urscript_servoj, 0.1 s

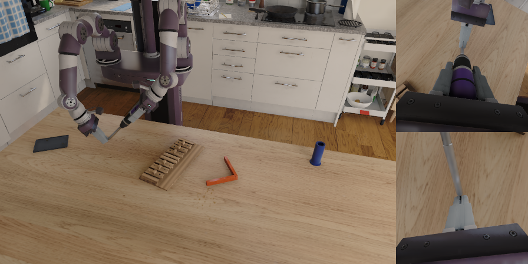R joints -6 46 28 76 41 45 42, 463 -43 80, -16 45 -88, 94 34 0, 2. L joints 9 7 51 100 79 46 31, 418 85 193, 24 -67 -70, -94 -34 1, 35. Torso joints 712. Base. Camera 1396 602 876, -79 -19 -58, -23 97 0
servoj([-0.1026, 0.7993, 0.4947, 1.3336, 0.7223, 0.7830, 0.7360]) # right
rq_move(250) # right
servoj([0.1505, 0.1253, 0.8830, 1.7486, 1.3766, 0.7964, 0.5493]) # left
rq_move(159) # left
set_torso([0.712])
set_base([0.000, 0.000, 0.0000])

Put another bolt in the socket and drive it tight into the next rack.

servoj([-0.1025, 0.8071, 0.4866, 1.3236, 0.7187, 0.7966, 0.7420]) # right
rq_move(254) # right
servoj([0.1467, 0.1191, 0.8877, 1.7503, 1.3879, 0.7853, 0.5439]) # left
rq_move(185) # left
set_base([0.000, 0.000, 0.0001])
